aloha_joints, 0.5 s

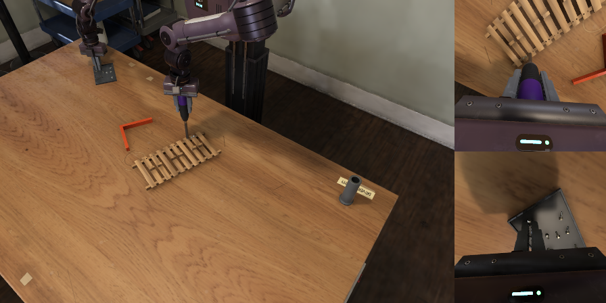R joints 37 93 -87 83 -37 10 55, 270 -598 16, 6 4 -100, -50 87 0, 4. L joints 106 22 -117 118 -65 3 34, 367 62 176, 0 0 -100, 51 -86 0, 31. Torso joints 773. Base. Camera 994 727 964, -53 -40 -75, -61 79 1
[1.845, 0.390, -2.050, 2.063, -1.126, 0.049, 0.588, 0.28, 0.649, 1.627, -1.520, 1.457, -0.647, 0.175, 0.952, 0.04, 0.773, 0.000, 0.000, 0.000]

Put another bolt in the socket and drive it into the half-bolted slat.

[1.843, 0.386, -2.050, 2.060, -1.126, 0.049, 0.589, 0.00, 0.648, 1.624, -1.521, 1.454, -0.645, 0.176, 0.951, 0.00, 0.773, 0.000, 0.000, 0.000]
